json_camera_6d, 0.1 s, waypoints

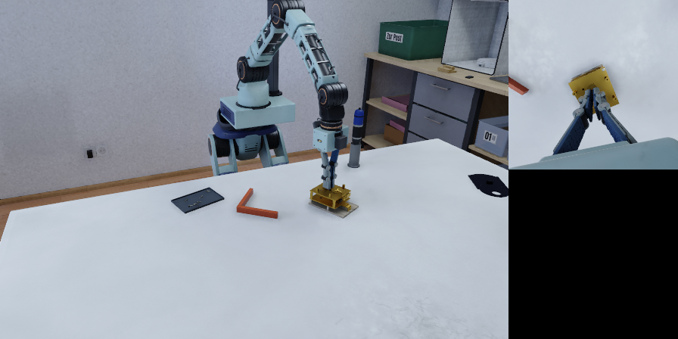R 236 39 1274, 4 90 43, 80 -29 53, 4. Base. Camera 663, -1 -90 -43
{"arm": {"position": [0.236, 0.039, 1.274], "rotation": [-0.604, -0.318, 0.730, 0.796, -0.286, 0.534], "gripper": 0.004}, "base": [0.000, 0.000, 0.000]}

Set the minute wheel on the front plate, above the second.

{"arm": {"position": [0.236, 0.040, 1.274], "rotation": [-0.604, -0.318, 0.730, 0.796, -0.286, 0.534], "gripper": 0.000}, "base": [0.000, 0.000, 0.000]}
